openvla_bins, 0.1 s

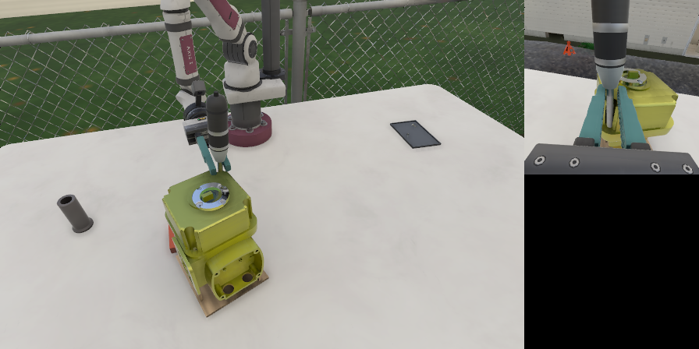R -82 -16 566, 37 70 -61, -93 27 -25, 17. Camera 561, -4 -76 -65

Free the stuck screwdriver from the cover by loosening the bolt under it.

128 128 128 128 128 128 53
